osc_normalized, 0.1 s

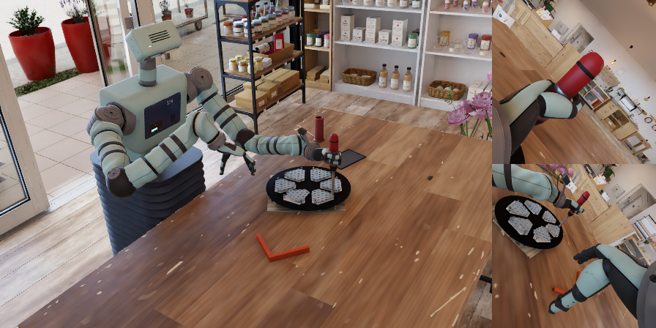R 542 -100 217, 1 0 -100, 82 57 1, 81, tips 13 -11 103, 18 87 105, 3 89 105. L 765 140 191, 65 -76 3, -76 -64 10, 0, tips 30 -53 86, 17 -31 58, 5 -31 57. Base. Camera 1442 -1170 1007, -55 68 -48, 80 60 -7

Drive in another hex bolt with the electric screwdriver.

[0.000, 0.000, 0.000, 0.000, 0.000, 0.000, -1.00, 0.000, 0.000, 0.000, 0.000, 0.000, 0.000, 0.000, 0.000, 0.000, 0.000, 0.000, 0.000, 0.000, 0.000, 0.000, 1.00, 0.000, 0.000, 0.000, 0.000, 0.000, 0.000, 0.000, 0.000, 0.000, 0.000, 0.000, 0.000]
